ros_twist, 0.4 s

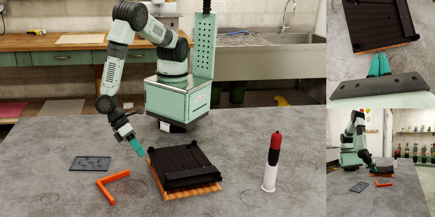R 406 136 85, -18 56 -81, 60 72 36, 6. Camera 1141 840 712, -71 -58 -40, -63 78 0

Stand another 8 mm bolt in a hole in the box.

twist: {linear: {x: -0.041, y: 0.133, z: 0.025}, angular: {x: -0.10, y: -0.76, z: 1.10}}
gripper: {position: 0.000}
